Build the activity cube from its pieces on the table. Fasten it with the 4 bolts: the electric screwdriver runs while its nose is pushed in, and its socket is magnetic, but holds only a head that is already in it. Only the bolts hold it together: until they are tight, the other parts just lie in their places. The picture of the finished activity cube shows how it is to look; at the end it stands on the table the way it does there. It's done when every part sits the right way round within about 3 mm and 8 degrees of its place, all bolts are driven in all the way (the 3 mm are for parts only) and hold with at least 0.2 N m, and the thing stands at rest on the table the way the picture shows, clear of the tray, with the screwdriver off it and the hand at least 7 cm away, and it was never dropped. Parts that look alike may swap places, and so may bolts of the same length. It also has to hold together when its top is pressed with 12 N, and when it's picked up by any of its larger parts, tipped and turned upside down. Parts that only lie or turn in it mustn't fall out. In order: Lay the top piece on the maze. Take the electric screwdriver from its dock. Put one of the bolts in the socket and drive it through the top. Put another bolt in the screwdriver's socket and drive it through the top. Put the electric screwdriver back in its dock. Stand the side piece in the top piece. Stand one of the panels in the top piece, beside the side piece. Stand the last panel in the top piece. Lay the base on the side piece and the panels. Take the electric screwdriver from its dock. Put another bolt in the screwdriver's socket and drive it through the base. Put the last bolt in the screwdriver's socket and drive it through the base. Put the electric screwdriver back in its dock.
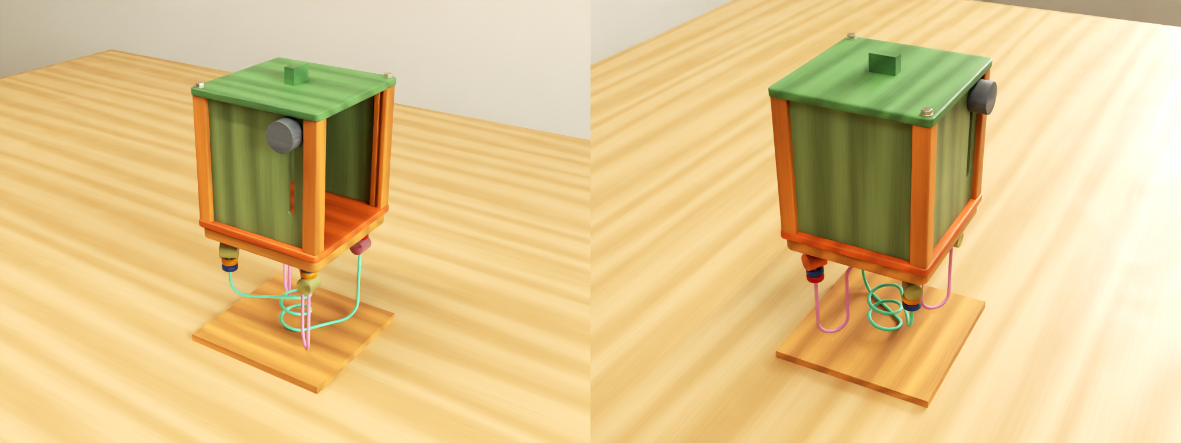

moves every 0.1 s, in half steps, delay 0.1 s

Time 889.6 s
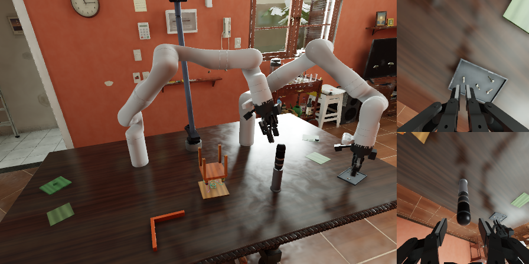C526 R569607443530593480557499582058e468530454 L665660449500600500558500582009e628531497

R503508497
hold
hold
hold
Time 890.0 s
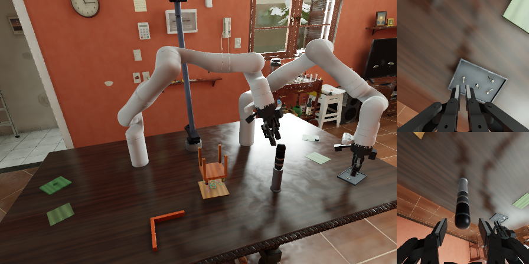C526 R570610442530593479557500582058e469531454 L665660449500600500558500582009e628531497

hold
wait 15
R502502499
R506512498
R510524493
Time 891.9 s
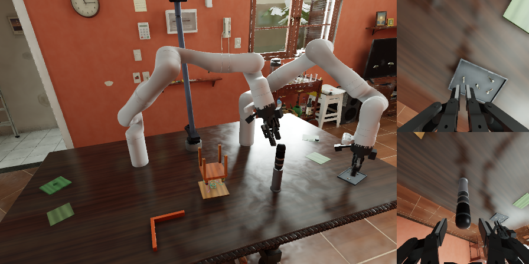C526 R570610442530593479557500582058e469531454 L665660449500600500558500582009e628531497

R513532490501500502500
R515536489
R516538491
R514540492
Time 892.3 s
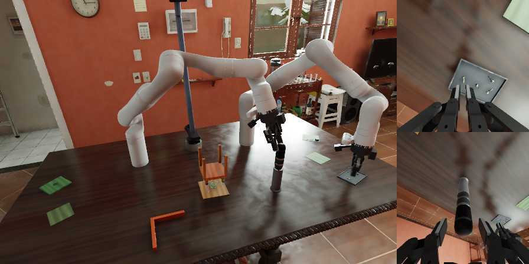C526 R573616440529593480557500582058e472535453 L665660449500600500558500582009e628531497

R512534493
R508530494
R506522498
R503516497
